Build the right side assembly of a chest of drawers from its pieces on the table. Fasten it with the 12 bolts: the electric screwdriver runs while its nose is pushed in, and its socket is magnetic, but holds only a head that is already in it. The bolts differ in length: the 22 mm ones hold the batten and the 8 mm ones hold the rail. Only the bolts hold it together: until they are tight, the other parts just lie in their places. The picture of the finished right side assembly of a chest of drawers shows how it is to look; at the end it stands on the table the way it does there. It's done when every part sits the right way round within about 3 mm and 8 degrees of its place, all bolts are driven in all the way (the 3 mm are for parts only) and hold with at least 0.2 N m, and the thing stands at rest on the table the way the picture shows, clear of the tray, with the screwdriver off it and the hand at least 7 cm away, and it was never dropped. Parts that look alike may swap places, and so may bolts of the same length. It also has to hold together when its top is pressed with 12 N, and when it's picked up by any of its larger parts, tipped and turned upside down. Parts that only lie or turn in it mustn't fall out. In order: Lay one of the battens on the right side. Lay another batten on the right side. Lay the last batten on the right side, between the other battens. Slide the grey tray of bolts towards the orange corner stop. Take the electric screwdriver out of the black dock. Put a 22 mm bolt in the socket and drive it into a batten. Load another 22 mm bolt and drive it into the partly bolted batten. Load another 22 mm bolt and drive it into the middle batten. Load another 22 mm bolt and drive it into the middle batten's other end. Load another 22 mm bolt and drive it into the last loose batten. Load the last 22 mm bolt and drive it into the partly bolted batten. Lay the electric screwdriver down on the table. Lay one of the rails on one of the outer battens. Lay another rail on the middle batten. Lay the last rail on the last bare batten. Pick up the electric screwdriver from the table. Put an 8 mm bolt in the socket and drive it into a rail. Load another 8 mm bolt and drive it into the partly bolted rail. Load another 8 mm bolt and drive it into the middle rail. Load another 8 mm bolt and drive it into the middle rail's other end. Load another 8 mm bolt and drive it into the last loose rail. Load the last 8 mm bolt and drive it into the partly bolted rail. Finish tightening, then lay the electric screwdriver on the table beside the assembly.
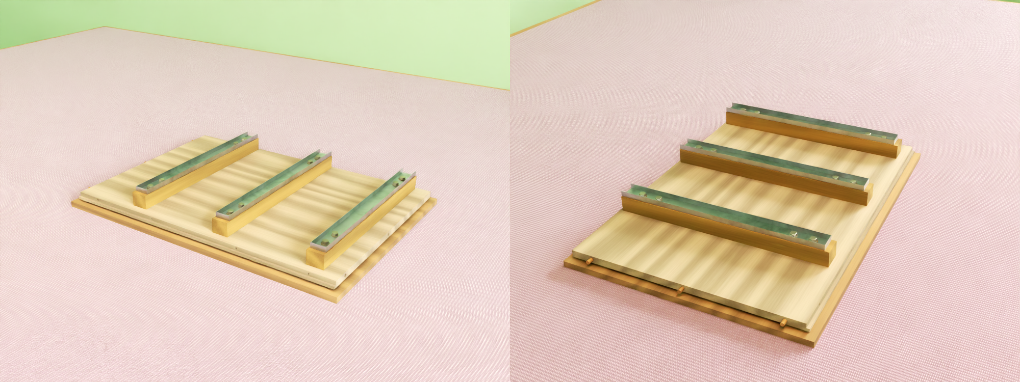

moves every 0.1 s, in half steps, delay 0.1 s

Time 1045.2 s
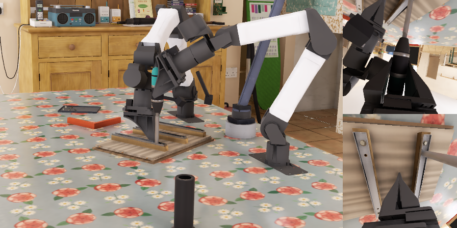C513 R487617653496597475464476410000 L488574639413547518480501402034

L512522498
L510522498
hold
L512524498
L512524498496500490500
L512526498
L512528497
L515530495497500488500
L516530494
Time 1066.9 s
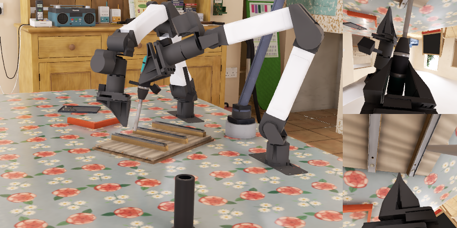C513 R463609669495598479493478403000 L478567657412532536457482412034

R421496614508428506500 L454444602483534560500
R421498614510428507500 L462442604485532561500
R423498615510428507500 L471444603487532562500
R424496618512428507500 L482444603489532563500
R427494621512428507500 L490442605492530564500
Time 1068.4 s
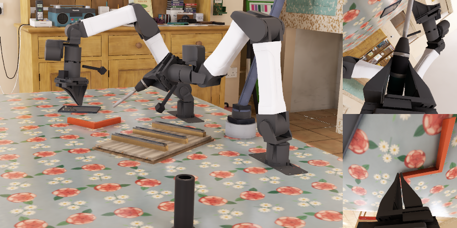C513 R419607735498599490583496444004 L484573713438495578451425456034

R436522631513430499503 L567432548515510563500
R442526627514432497500 L551436528514504554500
R451530616512436497500 L531446513512498542500
R463534593510446496500 L512458498510494528500
R471536568508456497500 L499470491507490518500
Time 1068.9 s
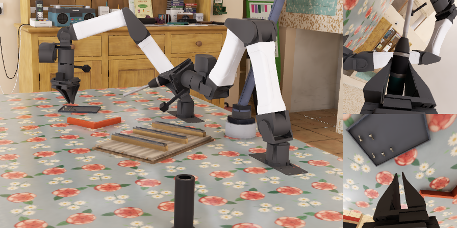C513 R408612759500600496597499475011 L496573725449483585466414462034

R480532542 L494474489505490513500
R484526522 L493472491
R489518511
hold
hold
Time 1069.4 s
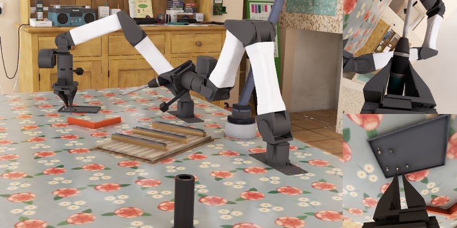C513 R405617767502600499600498492011 L496574724447483583469413462034

hold
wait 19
R498506504
R497512507
R498518510
R496516509
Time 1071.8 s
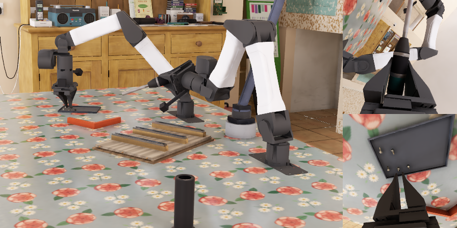C513 R404617767502600499600498493011 L495574724447483583470412462034

hold
hold
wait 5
R498506506
R498512506
R498516506
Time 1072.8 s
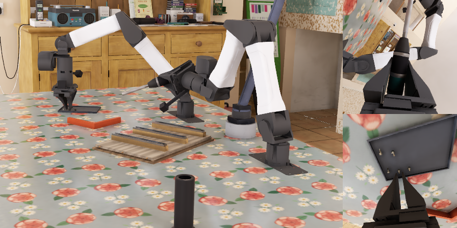C513 R404619768502600499600498493011 L495574724447483583470412462034

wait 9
R496502505
R496498505
hold
R496498505502498501497
hold
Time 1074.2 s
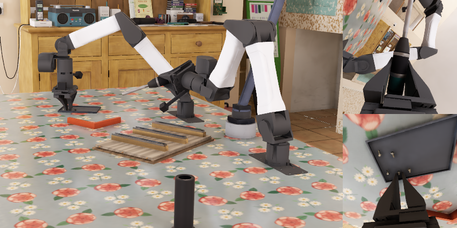C513 R404620768502600499600498493011 L495574724447483583470412462034

hold
R498500504502498501497
hold
R498502504
hold
hold
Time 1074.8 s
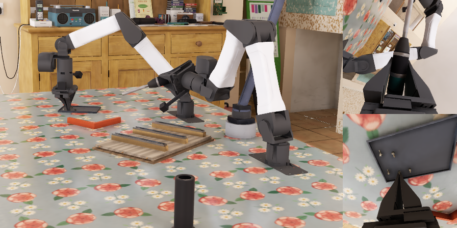C513 R404620768501600500600498493001 L495574724447483583470412462034

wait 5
R498500504502500501497
R498494499
R497482497
R501468492499502502500
R509458489499508502500
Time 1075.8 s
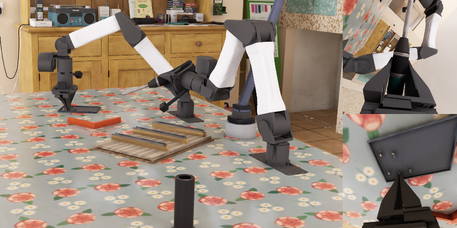C513 R404620768501600500600499494001 L495574724447483583470412462034

R523456482498518499500
R534458471496532500500
R544464462496544500500
R550470454493552501500
R555474447493560501500
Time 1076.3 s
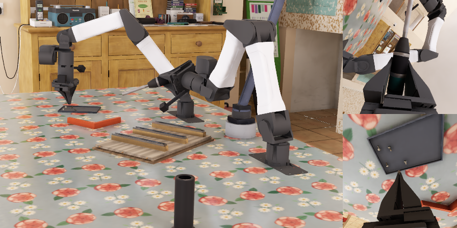C513 R406613765499600499599501485001 L495574724447483583470412462034

R557478444493564501500
R556478441492566503500
R554480440492566503500
R551480437490566502500
R550482434490566502500
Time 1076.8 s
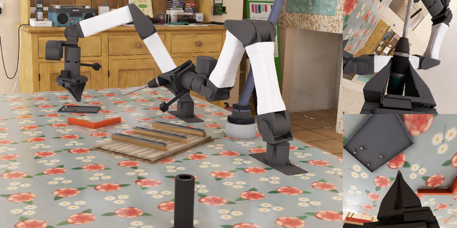C513 R416608755498600497589500455001 L495574724447483583470412462034

R552482433490568502500
R556484435490568502500
R557484437488568502500
R556486439488568502500
R554486438487568501500
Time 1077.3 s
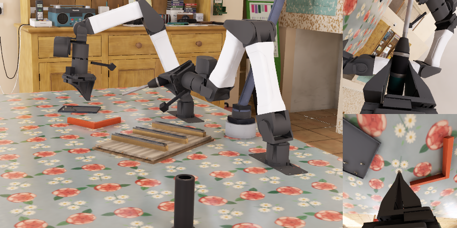C513 R427605744496600494569498427001 L495574724447483583470412462034

R553486438487566499500
R551484437487566499500
R550482439486566498500
R549482441486566496500
R548484442486566496500
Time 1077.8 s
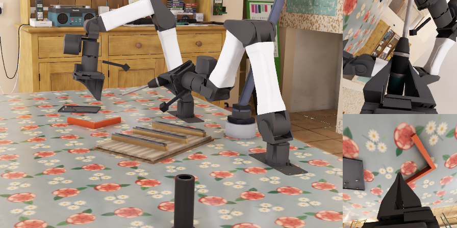C513 R437603734494599490540493409001 L495574724447483583470412462034

R546486443487566495500
R545486445487564495500
R543484451487558495500
R542480462490548493500
R535478474492536494500
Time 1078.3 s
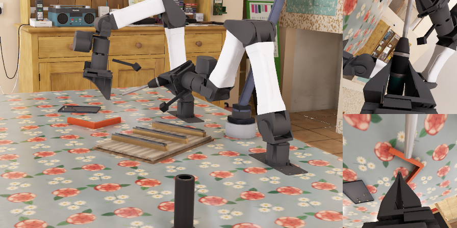C513 R447600726492599486507487401001 L495574724447483583470412462034

R528480486
R521484492
hold
hold
hold
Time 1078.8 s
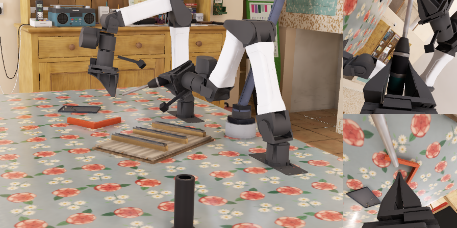C513 R451597723491598484492484402001 L495574724447483583470412462034

hold
R505498498
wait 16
R505498498
R512498498
R520498498
R529496499
R533496499
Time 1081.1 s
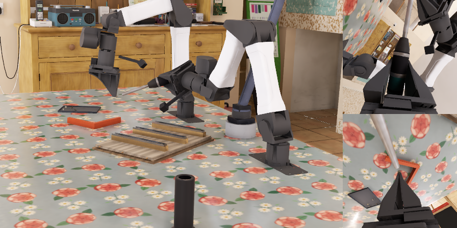C513 R452597723492598484492484402001 L495574724447483583470412462034

R530494500
R524494499
R518492499
R515490500
R514488502
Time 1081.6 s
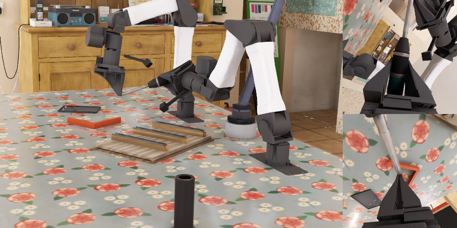C513 R456596723491598484492483402001 L495574724447483583470412462034

R514488502
R514488502
R515488500
hold
R515492500501502494500
